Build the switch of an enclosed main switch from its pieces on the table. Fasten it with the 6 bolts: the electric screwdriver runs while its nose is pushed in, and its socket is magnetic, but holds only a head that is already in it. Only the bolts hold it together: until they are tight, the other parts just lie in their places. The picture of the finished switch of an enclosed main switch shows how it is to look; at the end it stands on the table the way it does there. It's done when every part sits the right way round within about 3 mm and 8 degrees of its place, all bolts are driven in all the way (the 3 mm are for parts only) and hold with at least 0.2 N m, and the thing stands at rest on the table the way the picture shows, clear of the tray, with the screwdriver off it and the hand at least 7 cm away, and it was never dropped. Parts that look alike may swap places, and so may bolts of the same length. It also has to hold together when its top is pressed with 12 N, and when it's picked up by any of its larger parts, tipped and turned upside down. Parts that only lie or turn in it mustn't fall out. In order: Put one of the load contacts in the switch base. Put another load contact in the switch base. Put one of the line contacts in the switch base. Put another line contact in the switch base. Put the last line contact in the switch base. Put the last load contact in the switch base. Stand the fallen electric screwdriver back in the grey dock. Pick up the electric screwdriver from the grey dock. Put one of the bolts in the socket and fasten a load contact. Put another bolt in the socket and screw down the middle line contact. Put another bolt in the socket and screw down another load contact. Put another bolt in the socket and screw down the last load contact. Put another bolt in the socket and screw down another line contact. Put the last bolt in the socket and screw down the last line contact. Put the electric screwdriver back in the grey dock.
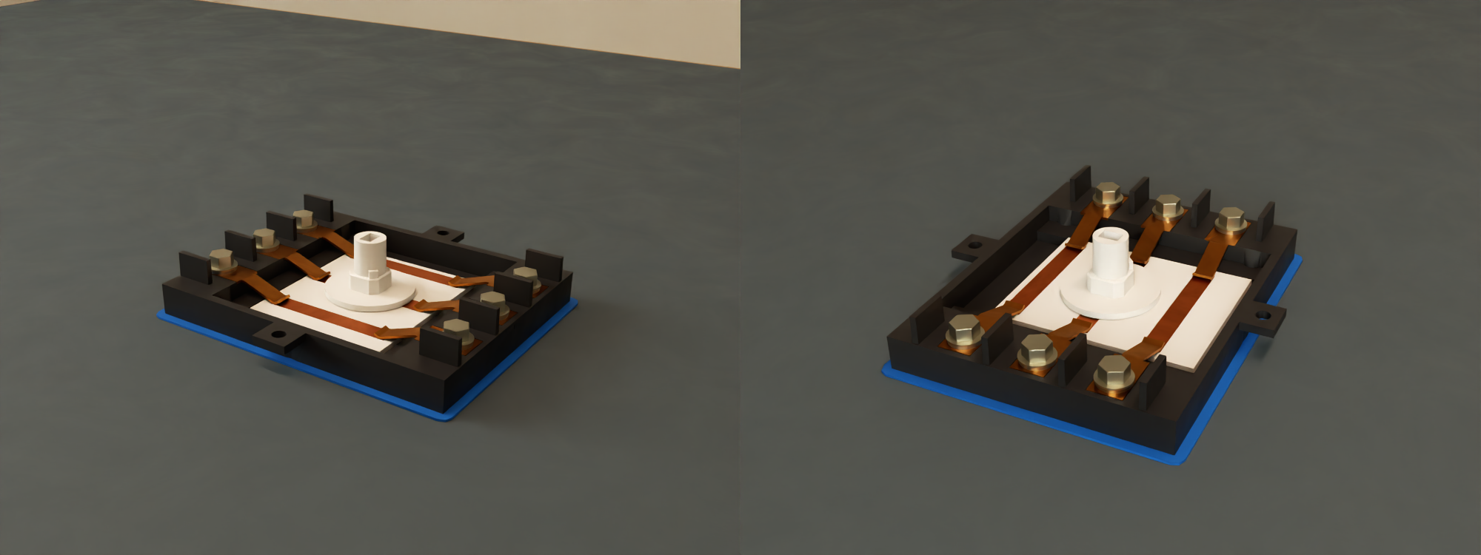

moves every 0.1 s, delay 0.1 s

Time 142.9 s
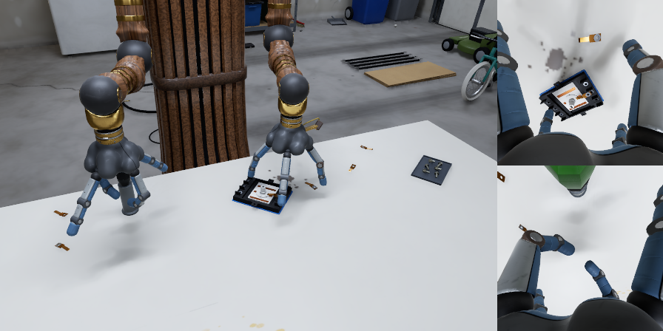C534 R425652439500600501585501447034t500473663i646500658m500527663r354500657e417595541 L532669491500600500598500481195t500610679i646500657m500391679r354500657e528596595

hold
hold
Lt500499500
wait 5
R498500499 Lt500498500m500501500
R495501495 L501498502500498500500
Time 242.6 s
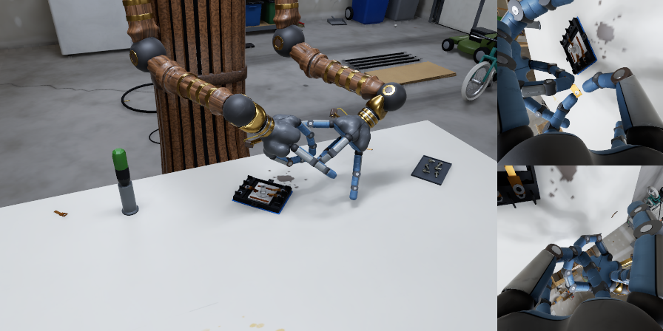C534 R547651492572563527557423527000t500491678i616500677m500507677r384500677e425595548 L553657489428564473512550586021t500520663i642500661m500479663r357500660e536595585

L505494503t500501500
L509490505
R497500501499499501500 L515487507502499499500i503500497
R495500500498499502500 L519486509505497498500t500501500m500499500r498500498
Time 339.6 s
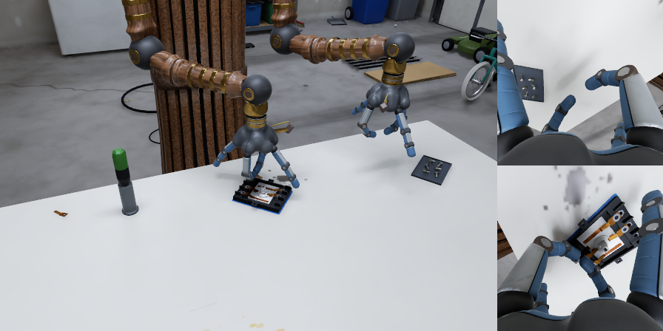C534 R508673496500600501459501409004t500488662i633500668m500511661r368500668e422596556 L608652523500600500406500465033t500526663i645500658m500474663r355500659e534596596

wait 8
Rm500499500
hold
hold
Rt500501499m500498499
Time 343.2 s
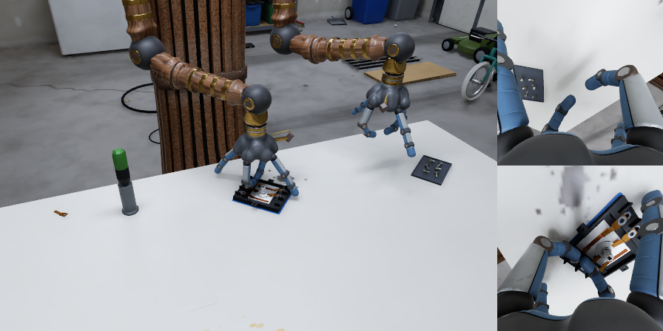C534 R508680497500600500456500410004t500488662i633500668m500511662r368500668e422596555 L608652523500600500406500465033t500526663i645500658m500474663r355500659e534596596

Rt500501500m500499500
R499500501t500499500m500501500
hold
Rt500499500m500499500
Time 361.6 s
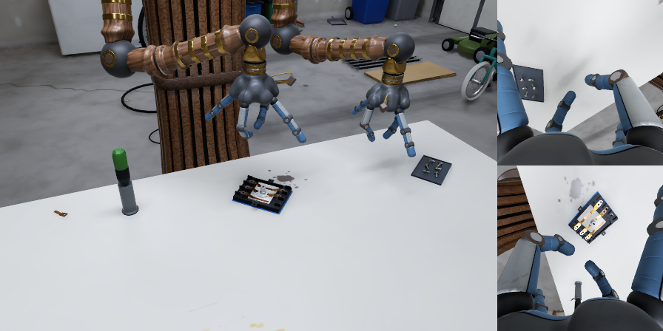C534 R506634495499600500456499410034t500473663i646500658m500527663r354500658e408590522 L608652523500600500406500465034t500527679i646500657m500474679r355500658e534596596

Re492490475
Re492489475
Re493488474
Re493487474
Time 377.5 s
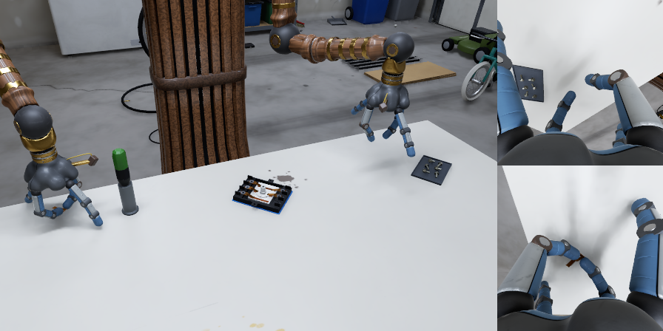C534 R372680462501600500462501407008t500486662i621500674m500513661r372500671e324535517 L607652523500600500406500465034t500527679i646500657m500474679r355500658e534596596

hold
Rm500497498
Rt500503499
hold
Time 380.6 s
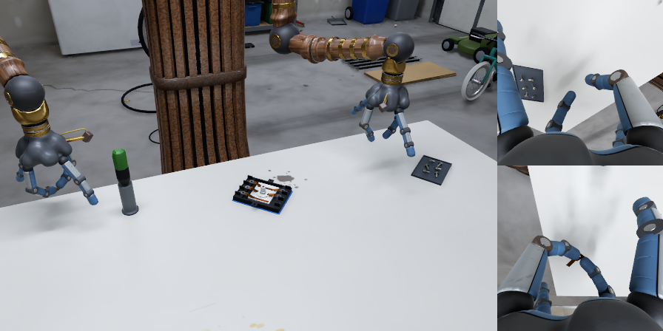C534 R372658462500600500462500407007t500486663i624500673m500513662r368500669e316521520 L607652523500600500406500465034t500527679i646500657m500474679r355500658e534596596

R500487501i502500499r499500499
R500495501r503500502
Ri501500499r504500503
hold
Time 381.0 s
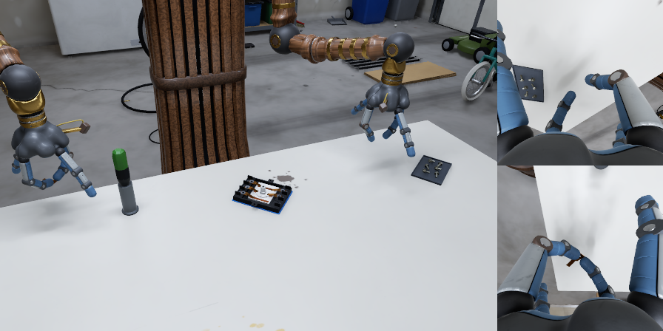C534 R372655462501600500462501407007t500486663i626500672m500513662r369500669e315519520 L607652523500600500406500465034t500527679i646500657m500474679r355500658e534596596

Rr501500501
Rr499500499
Rm500496497r498500498
Ri501500500r498500498
Rr501500500
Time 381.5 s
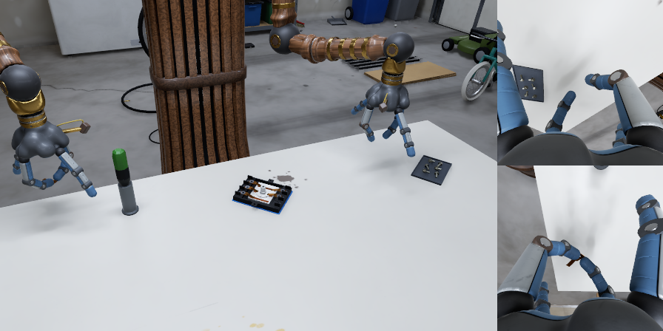C534 R372655462501600500462501407007t500486663i626500672m500513662r369500669e315519520 L607652523500600500406500465034t500527679i646500657m500474679r355500658e534596596

Rr504500502
hold
Rr503500502
hold
hold
hold
Rr501500500
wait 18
R501499501t500502499
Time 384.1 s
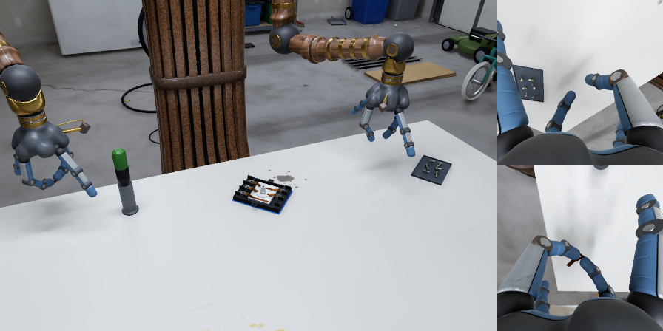C534 R372655462501600500462501407007t500486663i627500672m500513662r374500672e315519520 L607652523500600500406500465034t500527679i646500657m500474679r355500658e534596596

R502499500
R503499498
R505499497500499500500
R506499496r499500500e503507498
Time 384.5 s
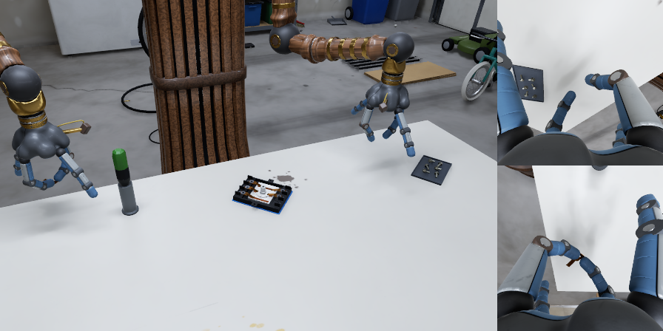C534 R373655461501600501463501407007t500486663i627500672m500513661r374500672e316519519 L607652523500600500406500465034t500527679i646500657m500474679r355500658e534596596

R507499494500498500500i500500499
R507499494m500497498r498500499e504509497
R508498493500498500500i501500499e505511498
R511498492499498500500i502500499r498500499e506512497
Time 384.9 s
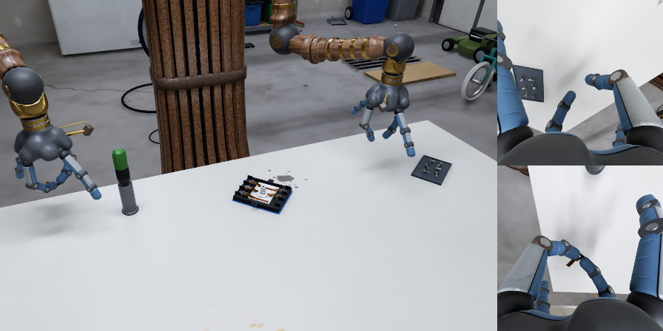C534 R377655457501600501465501406007t500486663i627500671m500513661r373500671e318523519 L607652523500600500406500465034t500527679i646500657m500474679r355500658e535596596

R512499491499497500500i502500499e508512495
R512499490500497500500i502500499e508513495
R513498490500497500500r499500499e509514495
R514498489500497500500e509516496
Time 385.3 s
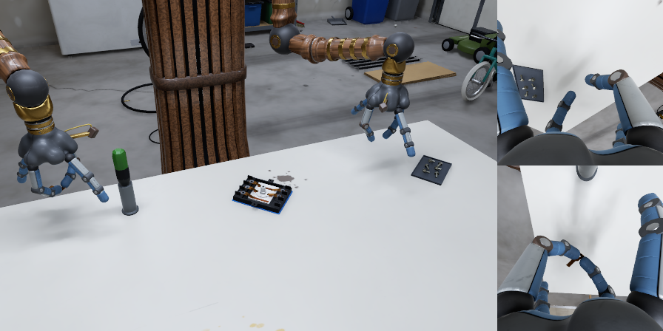C534 R382654452501600501469501405007t500486663i629500670m500513661r371500670e321529517 L607652523500600500406500465034t500527679i646500657m500474679r355500658e534596596

R514498489500497500500e510517496
R515498489500497500500m500498499e511517496
R516498489500497500500r499500500e512518496
R516497489500497500500e513519496
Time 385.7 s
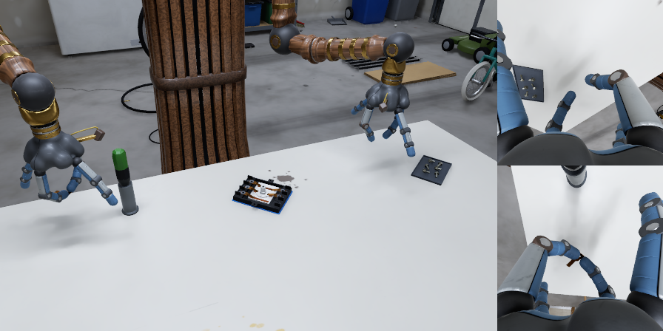C534 R388654447501600502474502403007t500486663i630500670m500513662r370500669e325536515 L607652523500600500406500465034t500527679i646500657m500474679r355500658e534596596

R517497489500497500500i501500499e514519497
R517497489499497500500e515520498
R517497490499497500500i502500499r499500499e516521498
R517497492500497500500i503500498r498500498e516522498
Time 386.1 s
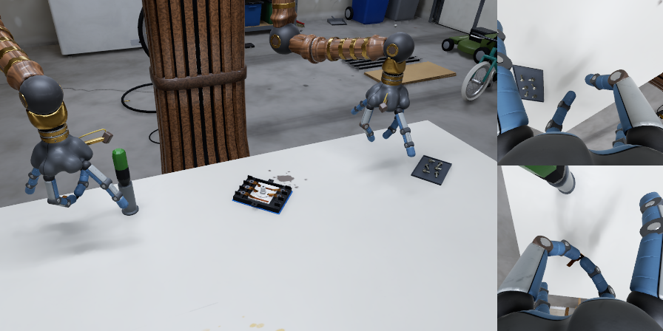C534 R396653442502600502479502402007t500486663i631500669m500513662r369500669e332545515 L607652523500600500406500465034t500527679i646500657m500474679r355500658e534596596

R517497492500497500500i503500498m499498499r497500498e518522499
R517497493500497500500r497500498e519522500
R517498495500497500500i502500499r497500498e519522501
R517499497500497500500t500501499i502500499m500499499e520523503
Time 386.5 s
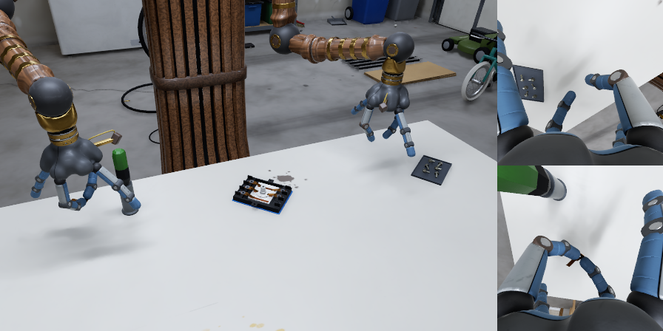C534 R403652438502600503484504401007t500486663i634500667m500513662r366500667e339555515 L607652523500600500406500465034t500527679i646500657m500474679r355500658e534596596

R516498498500497500500i502500498r498500498e521523505
R516498500500497500500i502500498r498500498e521523506
R516499502500497500500i503500498r497500498e521523507
R515500505500497500500m500498499r498500499e522523509
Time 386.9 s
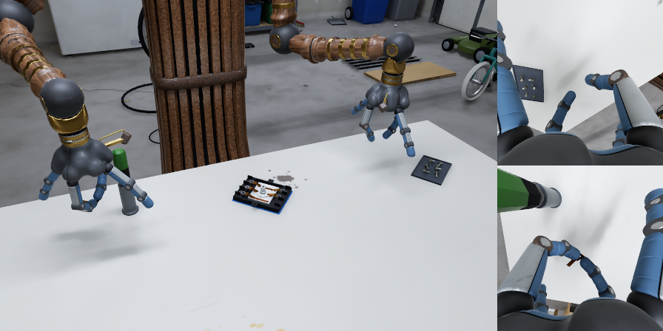C534 R410652438503600504488504401007t500487663i636500665m500513662r364500665e348565519 L607652523500600500406500465034t500527679i646500657m500474679r355500658e534596596

R514501507500497500500i501500500e523523511
R514501508500497500500i498500501r502500501e524522513
R514502510500497500500i497500502e524522514
R513502512500497500500i498500501r502500501e525521515
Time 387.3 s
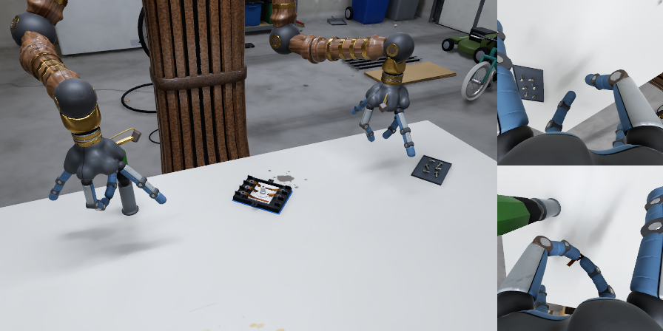C534 R416653441503600505493505400007t500486663i636500666m500513662r364500665e358575526 L607652523500600500406500465034t500527679i646500657m500474679r355500658e534596596

R513502513501497500500e526521516
R513501512r499500500e527519516
R513502512500498501500i501500499e528518516
R512501512500497501500e530517516
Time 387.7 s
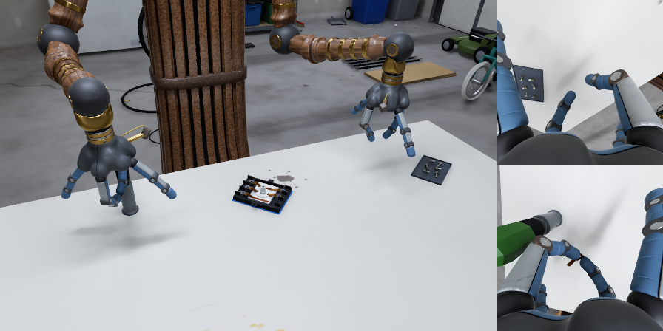C534 R422654446504600506497506400007t500486663i635500666m500513662r363500665e369584534 L608652523500600500406500465034t500527679i646500657m500474679r355500658e534596596

R511500511501498500500i502500499e531517515
R511500510501499500500r499500499e532515514
R510500509e533513513
R510498507e535511511
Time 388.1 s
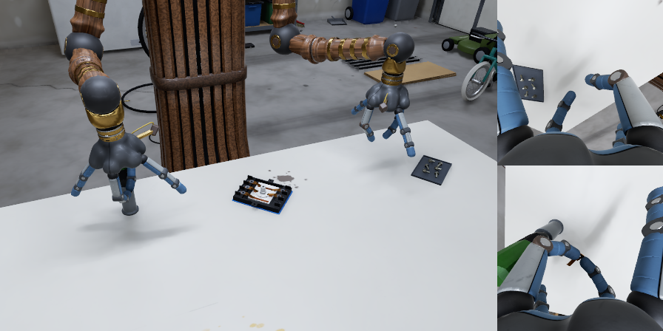C534 R427654450504600507499507400007t500486663i638500664m500513662r363500665e383590542 L608652523500600500406500465034t500527679i646500657m500474679r355500658e534596596

R509498504e536510509
R508498503e537509506
R508497501501501500500e537507504
R507496499i501500499e531504500
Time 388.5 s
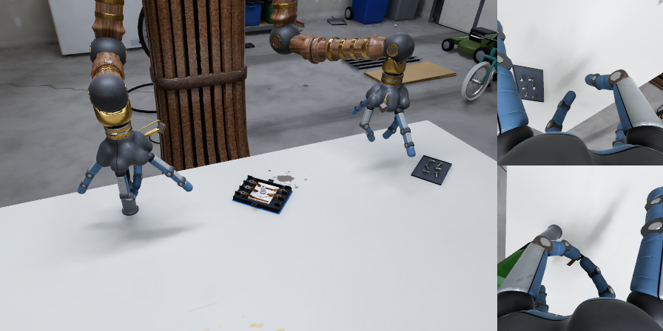C534 R430653451505600508499508400007t500486663i638500665m500513662r362500664e400594545 L608652523500600500406500465034t500527679i646500657m500474679r355500658e534596596

R505497499500502501500e519502498
R503497499500502501500e509501496
R502497498500502500500e503500494
R501497497500502500500e499499493
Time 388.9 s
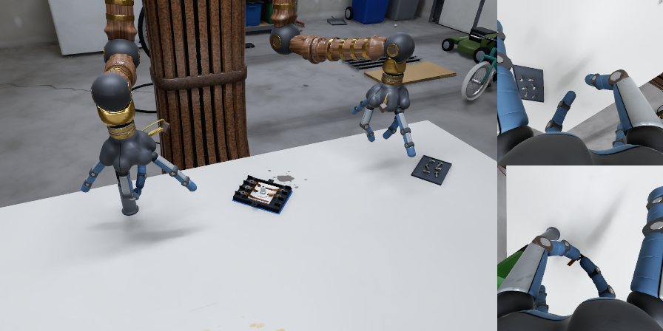C534 R432652449505600508496509400007t500486663i638500664m500513662r362500664e406595545 L608652523500600500406500465034t500527679i646500657m500474679r355500658e534596596

R501496496500502500500e497498492
R501496495500503500500e497498491
R500496495500503500500e497498491
R500496495500503499500e497499491
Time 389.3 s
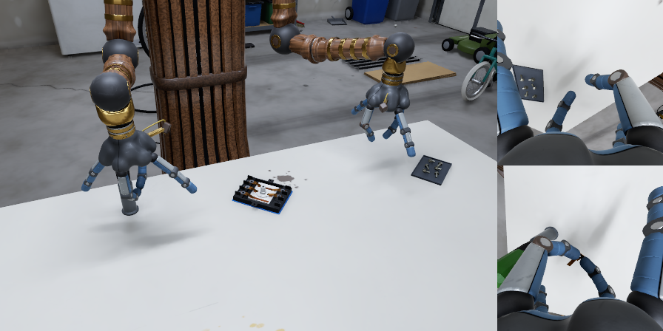C534 R433651447505599509492509401007t500486663i638500664m500513662r362500664e405594542 L608652523500600500406500465034t500527679i646500657m500474679r355500658e534596596

R500495495500504499500e498499491
R499495494500504499500e499498491
R497496494500505499500e500498492
R496497495500506500500t500501500e502499493
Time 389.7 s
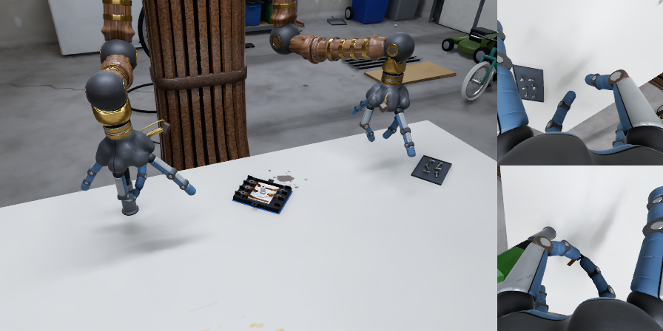C534 R433649444507599509485510402007t500486663i638500664m500513662r362500664e405594539 L608652523500600500406500465034t500527679i646500657m500474679r355500658e534596596

R495497496500506500500r499500499e503499494
R493497497500506499500e504499495
R491498498500507499500m500499499e504500497
R489500500501508499500i501500499r499500499e505500499
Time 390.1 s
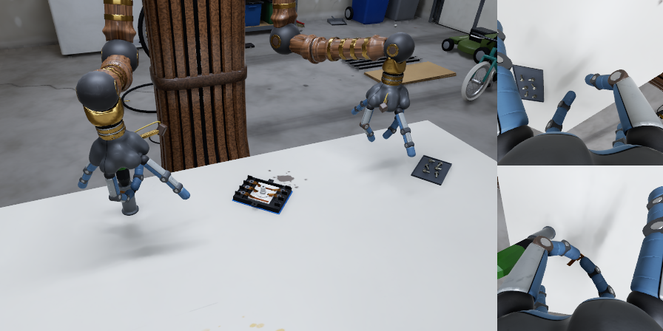C534 R430648442509599509475511404007t500486663i638500664m500513662r362500664e407594538 L608652523500600500406500465034t500527679i646500657m500474679r355500658e534596596

R488501501501508500500i502500499r498500499
R487501503500507500500i502500498e505501503
R485502505500507500500r498500499
R485503507500507500500i502500498m499500500r499500499
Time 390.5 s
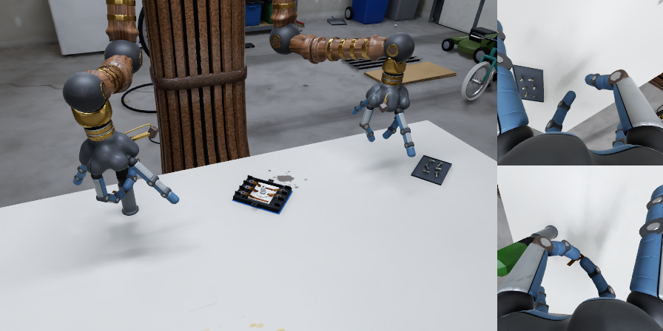C534 R424649443511599509464512407007t500486663i639500664m500513662r359500662e409595540 L608652523500600500406500465034t500527679i646500657m500474679r355500658e534596596

R484503507500508500500r499500499e505501506
R484504508501507499500t500500499i507500494r498500498
R484504509501506499500m501500500
R482504510500507500500
